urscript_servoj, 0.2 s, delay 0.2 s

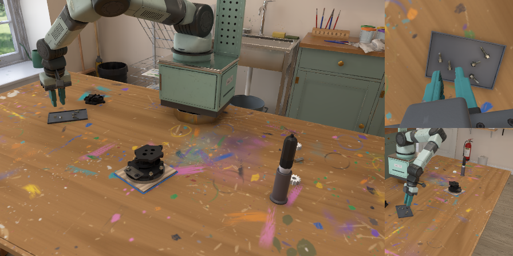R joints 12 71 -54 100 67 40 17, 307 -448 78, -10 -22 -97, -92 39 1, 21. Camera 1057 463 545, -80 -37 -47, -43 90 3
servoj([0.2015, 1.2362, -0.9491, 1.7428, 1.1758, 0.6968, 0.3044])
rq_move(199)

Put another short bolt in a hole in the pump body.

servoj([0.2296, 1.2896, -0.9046, 1.7107, 1.2195, 0.6647, 0.3491])
